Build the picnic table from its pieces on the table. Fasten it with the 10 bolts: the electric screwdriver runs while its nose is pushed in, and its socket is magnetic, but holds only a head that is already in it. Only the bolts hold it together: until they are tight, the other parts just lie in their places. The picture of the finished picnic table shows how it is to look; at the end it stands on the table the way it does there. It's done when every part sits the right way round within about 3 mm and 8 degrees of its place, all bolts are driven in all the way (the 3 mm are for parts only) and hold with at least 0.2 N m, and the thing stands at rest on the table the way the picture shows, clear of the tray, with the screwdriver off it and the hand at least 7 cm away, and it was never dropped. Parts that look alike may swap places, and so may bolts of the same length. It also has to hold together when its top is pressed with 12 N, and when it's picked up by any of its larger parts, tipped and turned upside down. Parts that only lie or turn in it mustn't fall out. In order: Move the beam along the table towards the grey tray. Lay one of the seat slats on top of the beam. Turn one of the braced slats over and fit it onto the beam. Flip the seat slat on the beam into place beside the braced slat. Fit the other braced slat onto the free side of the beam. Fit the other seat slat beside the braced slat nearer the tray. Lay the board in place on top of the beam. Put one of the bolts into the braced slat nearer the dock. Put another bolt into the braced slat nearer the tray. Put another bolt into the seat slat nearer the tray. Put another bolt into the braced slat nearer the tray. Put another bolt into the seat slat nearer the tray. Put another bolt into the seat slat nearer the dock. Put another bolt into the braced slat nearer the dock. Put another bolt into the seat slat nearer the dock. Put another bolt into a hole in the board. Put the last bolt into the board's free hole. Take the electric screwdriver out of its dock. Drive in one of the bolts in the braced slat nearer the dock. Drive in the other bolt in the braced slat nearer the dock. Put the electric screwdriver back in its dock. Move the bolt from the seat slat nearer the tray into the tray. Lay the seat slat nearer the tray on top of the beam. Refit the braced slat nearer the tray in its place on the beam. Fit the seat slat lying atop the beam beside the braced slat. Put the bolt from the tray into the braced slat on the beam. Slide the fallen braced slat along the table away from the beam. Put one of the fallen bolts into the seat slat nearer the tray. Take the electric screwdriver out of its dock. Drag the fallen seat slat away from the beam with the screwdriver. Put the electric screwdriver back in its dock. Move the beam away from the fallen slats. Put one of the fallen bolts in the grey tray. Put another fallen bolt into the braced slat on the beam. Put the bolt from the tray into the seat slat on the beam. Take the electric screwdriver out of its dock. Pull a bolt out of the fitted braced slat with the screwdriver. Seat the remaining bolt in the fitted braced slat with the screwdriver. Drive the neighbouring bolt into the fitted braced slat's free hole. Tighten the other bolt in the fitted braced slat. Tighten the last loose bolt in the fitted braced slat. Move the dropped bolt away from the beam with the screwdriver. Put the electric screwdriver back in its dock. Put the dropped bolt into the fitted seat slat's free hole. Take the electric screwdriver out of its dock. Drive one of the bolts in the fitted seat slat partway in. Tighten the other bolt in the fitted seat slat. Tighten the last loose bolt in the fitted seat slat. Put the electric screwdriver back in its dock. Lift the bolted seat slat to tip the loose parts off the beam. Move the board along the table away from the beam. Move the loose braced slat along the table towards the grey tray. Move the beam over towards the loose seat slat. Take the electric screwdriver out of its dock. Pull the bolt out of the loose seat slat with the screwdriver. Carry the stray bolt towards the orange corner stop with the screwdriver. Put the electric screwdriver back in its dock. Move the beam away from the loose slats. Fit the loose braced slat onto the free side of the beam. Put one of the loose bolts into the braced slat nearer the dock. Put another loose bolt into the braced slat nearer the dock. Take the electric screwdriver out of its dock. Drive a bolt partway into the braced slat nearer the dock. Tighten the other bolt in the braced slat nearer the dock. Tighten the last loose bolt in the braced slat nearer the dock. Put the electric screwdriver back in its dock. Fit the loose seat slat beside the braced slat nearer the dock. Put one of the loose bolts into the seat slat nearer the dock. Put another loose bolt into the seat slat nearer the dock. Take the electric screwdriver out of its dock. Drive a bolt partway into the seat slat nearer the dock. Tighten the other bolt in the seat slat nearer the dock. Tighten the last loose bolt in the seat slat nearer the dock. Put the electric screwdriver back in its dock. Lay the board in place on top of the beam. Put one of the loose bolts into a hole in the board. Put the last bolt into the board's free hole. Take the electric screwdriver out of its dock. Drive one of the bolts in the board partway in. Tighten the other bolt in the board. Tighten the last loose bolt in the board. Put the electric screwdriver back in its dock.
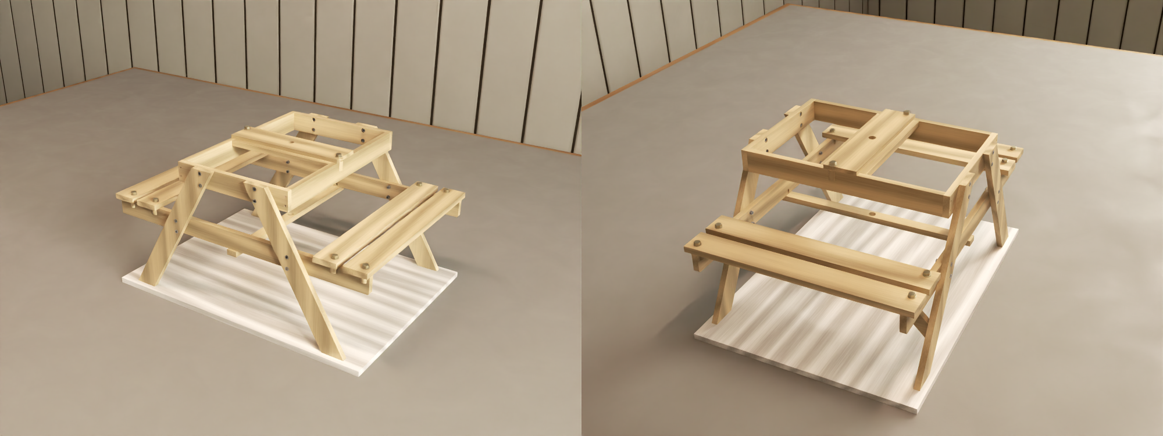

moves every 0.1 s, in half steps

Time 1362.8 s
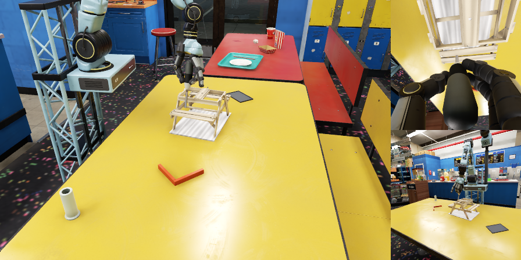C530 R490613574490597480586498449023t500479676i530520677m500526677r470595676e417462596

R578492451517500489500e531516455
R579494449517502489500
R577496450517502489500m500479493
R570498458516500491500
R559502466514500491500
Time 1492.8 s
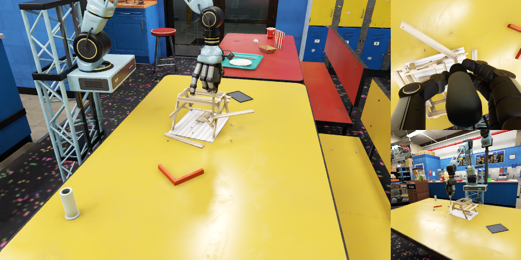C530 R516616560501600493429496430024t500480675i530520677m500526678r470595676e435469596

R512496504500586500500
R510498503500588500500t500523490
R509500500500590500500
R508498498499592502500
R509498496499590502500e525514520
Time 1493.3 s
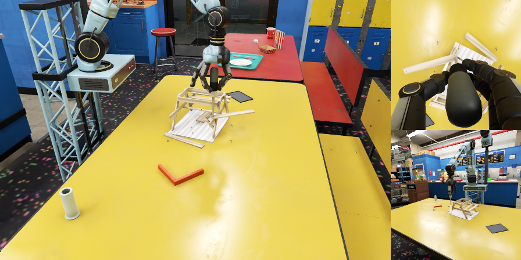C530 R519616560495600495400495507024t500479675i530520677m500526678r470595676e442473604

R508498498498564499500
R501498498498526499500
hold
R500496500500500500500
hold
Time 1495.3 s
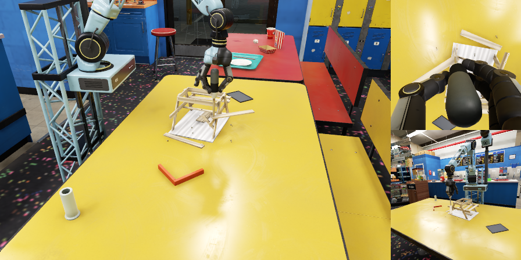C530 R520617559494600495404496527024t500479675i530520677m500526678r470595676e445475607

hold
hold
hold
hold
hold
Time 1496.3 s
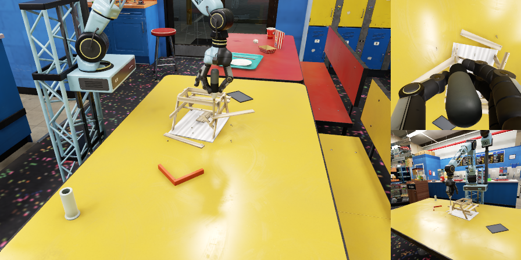C530 R520617559494600495404496527024t500479675i530520677m500526678r470595676e446475608

hold
hold
hold
hold
hold
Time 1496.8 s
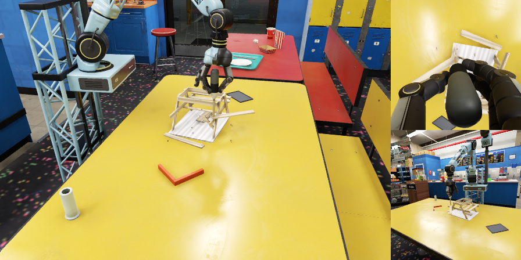C530 R520618559494600495404496527024t500479675i530520677m500526678r470595676e446476608

R499500502e504504509
R497500501500492500500e505504516
R496500503500478500500
R496500503500466500500
R496500500500464500500
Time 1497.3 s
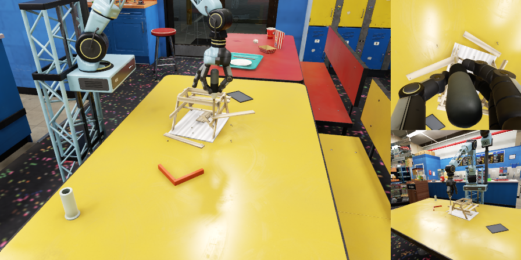C530 R519618559495600494401496509024t500479675i530520677m500526678r470595676e446475609

R495500502500464500500
R495500502500464500500
R496498500500464500500
R496496500500462500500
R496496500500462500500
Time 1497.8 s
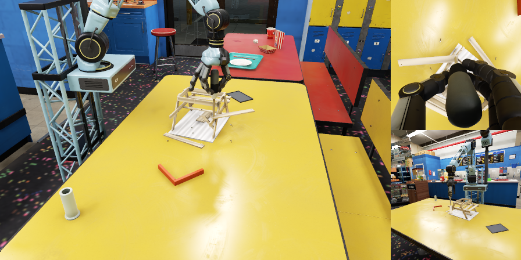C530 R518618560498600493403496474024t500479675i530520677m500526678r470595676e443473606

R496496500500464500500
R495496502500464500500
R496496500500464500500
R496496500500464500500
R496496498500464500500
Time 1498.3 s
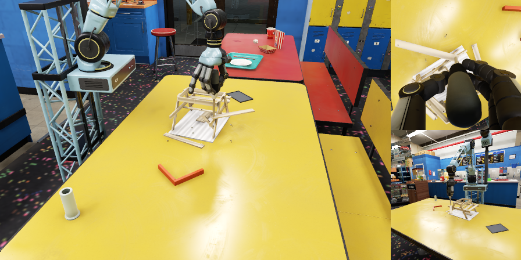C530 R517618560500600493416496446024t500479675i530520677m500526678r470595676e440472603

R496496500500464500500
R495496497500464500500
R496496498500472500500
hold
hold
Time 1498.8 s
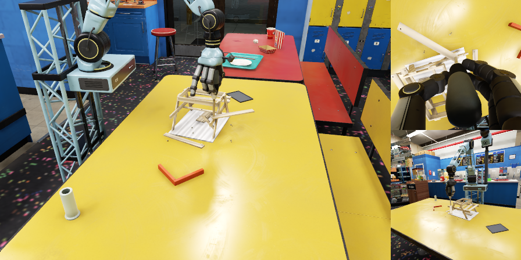C530 R517618559501600493433496426024t500479675i530520677m500526678r470595676e438471600

hold
hold
hold
hold
hold
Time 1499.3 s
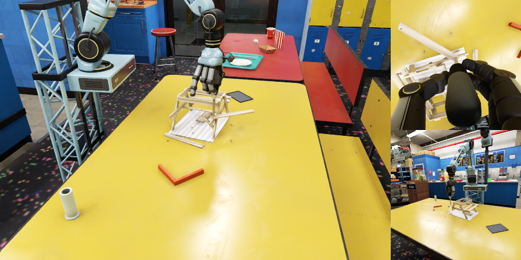C530 R517618559501600493433496426024t500479675i530520677m500526678r470595676e438471600

hold
hold
hold
hold
hold
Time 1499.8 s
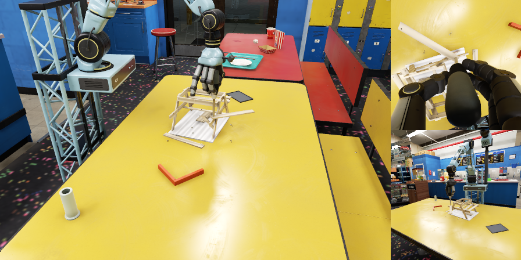C530 R517618559501600493433496426024t500479675i530520677m500526678r470595676e438471600

hold
hold
hold
hold
hold
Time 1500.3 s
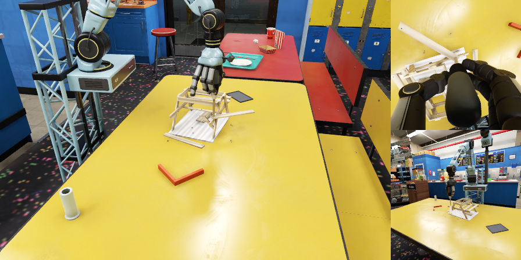C530 R517618559501600493433496426024t500479675i530520677m500526678r470595676e438471600

hold
hold
hold
hold
hold
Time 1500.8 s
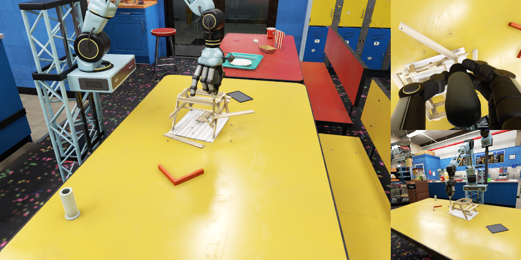C530 R517618559501600493433496426024t500479675i530520677m500526678r470595676e438471600

hold
hold
hold
hold
hold
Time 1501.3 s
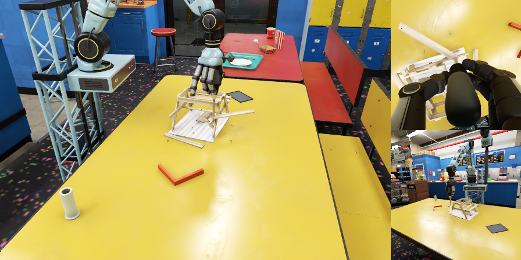C530 R517618559501600493433496426024t500479675i530520677m500526678r470595676e438471600

hold
hold
hold
hold
hold
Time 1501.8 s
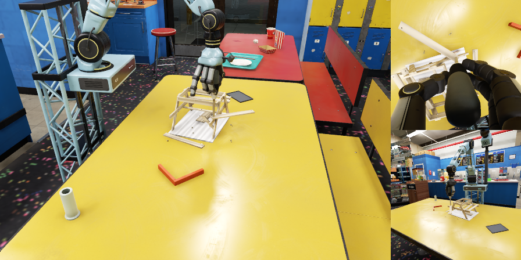C530 R517618559501600493433496426024t500479675i530520677m500526678r470595676e438471600

hold
hold
hold
hold
hold
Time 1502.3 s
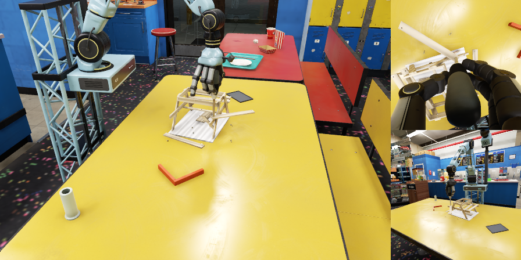C530 R517618559501600493433496426024t500479675i530520677m500526678r470595676e438471600

hold
hold
hold
hold
hold
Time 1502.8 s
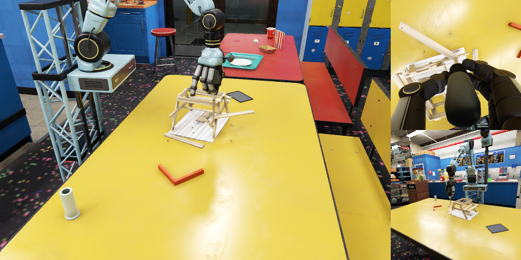C530 R517618559501600493433496426024t500479675i530520677m500526678r470595676e438471600

hold
hold
hold
hold
hold
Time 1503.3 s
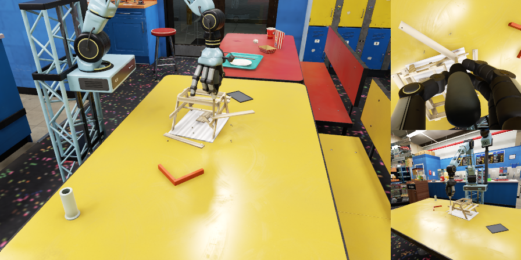C530 R517618559501600493433496426024t500479675i530520677m500526678r470595676e438471600

hold
hold
hold
hold
hold
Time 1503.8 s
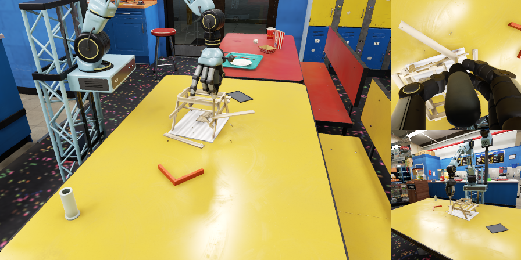C530 R517618559501600493433496426024t500479675i530520677m500526678r470595676e438471600

hold
hold
hold
hold
hold
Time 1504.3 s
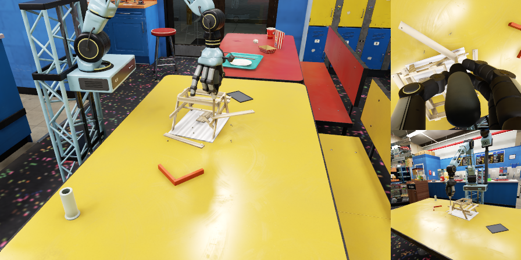C530 R517618559501600493433496426024t500479675i530520677m500526678r470595676e438471600

R500498500
hold
R500498500500498500500
R496498498500474500500
R494498494500440500500
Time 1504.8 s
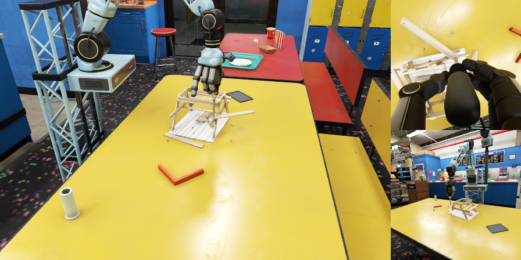C530 R516618559502600493444496417024t500479675i530520677m500526678r470595676e437471599

R493500492500422500500
R493500492501418498500
R495500493501418498500
R496500491500420500500
R498500492500420500500
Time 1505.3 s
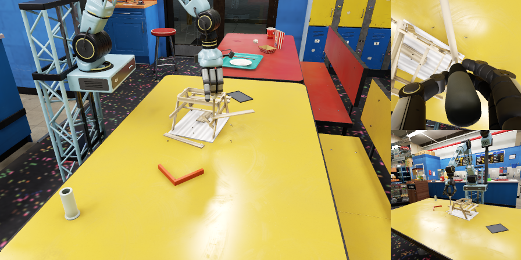C530 R515618557506600497510496401024t500479675i530520677m500526678r470595676e433469590

R500500491500420500500
R501500489500420500500
R503500490500420500500
R503500490501418498500
R503500490501416498500
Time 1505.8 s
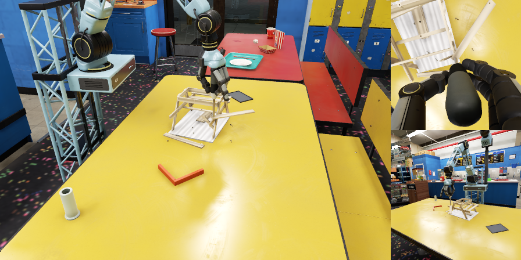C530 R516618555507600502576496435024t500479675i530520677m500526678r470595676e431470581

R506500492500414500500
R510500494500414500500
R511500497500412500500e501514455
R511500497500410500500
R513500498500408500500
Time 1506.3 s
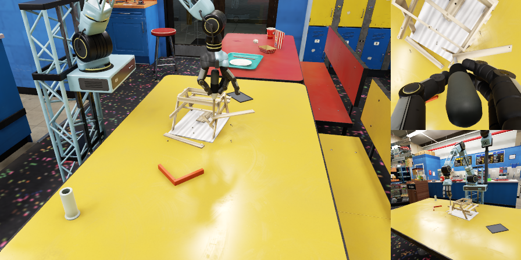C530 R518618553502600506598497521024t500479675i530520677m500526678r470595676e431473570

R512500502503404499500
R512500504503404499500
R512500504501404498500
R510500507500404500500
R507498508500404500500
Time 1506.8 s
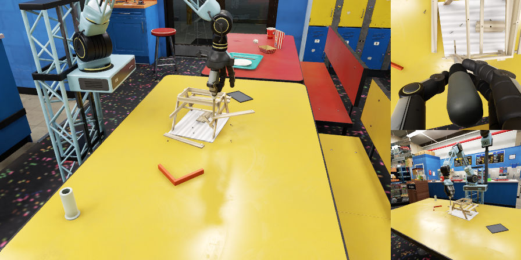C530 R521618555495600506543497590023t500479675i530520677m500526678r470595676e433477561

R506498506501430498500
R503500504501468498500
hold
R500498500
hold
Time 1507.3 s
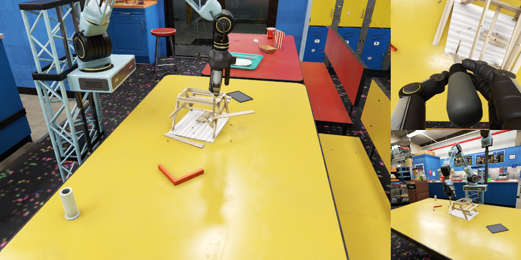C530 R521618555495600505520496598024t500479675i530520677m500526678r470595676e433478558

hold
hold
hold
hold
hold
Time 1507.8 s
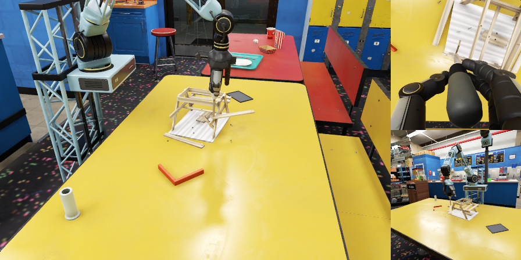C530 R521618555495600505521496598024t500479675i530520677m500526678r470595676e433478558

hold
hold
hold
hold
hold
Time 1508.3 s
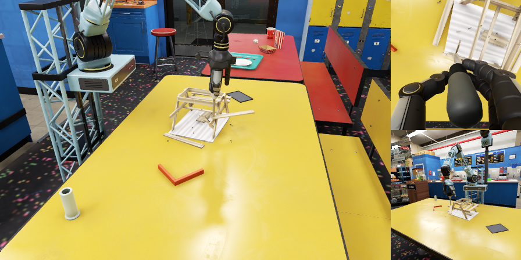C530 R521618555495600505521496598024t500479675i530520677m500526678r470595676e433478558

hold
hold
hold
hold
hold
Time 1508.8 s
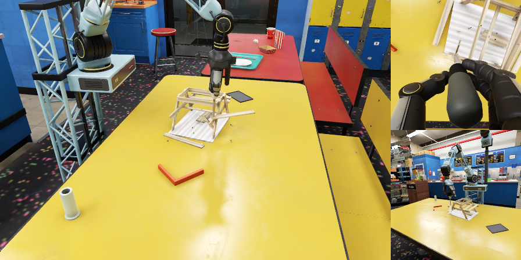C530 R521618555495600505521496598024t500479675i530520677m500526678r470595676e433478558

hold
hold
hold
hold
hold
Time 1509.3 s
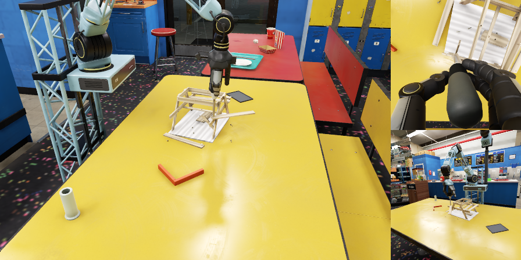C530 R521618555495600505521496598024t500479675i530520677m500526678r470595676e433478558

hold
hold
hold
hold
hold
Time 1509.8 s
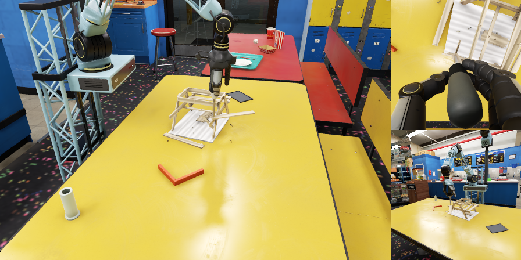C530 R521618555495600505521496598023t500479675i530520677m500526678r470595676e433478558

hold
hold
hold
hold
R500496500
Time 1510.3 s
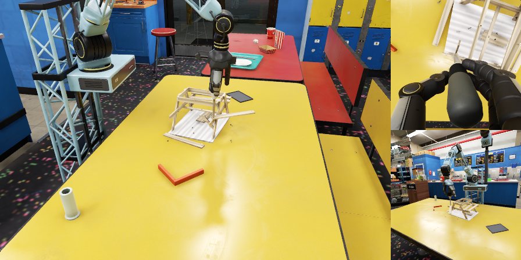C530 R521618555495600505521496598024t500479675i530520677m500526678r470595676e433478558

R500494500
hold
hold
hold
hold
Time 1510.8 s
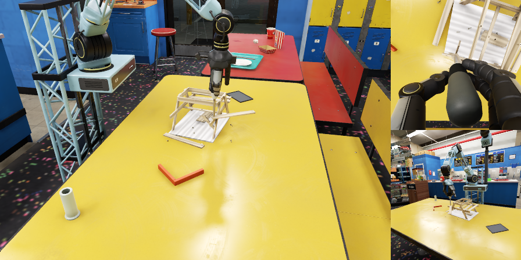C530 R521618555495600505521496598024t500479675i530520677m500526678r470595676e433478558

hold
hold
hold
hold
hold
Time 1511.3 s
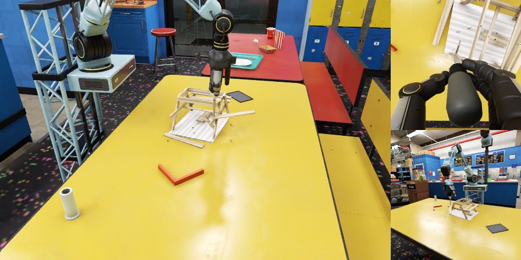C530 R521618555495600505521496598024t500479675i530520677m500526678r470595676e433478558

hold
hold
hold
hold
hold
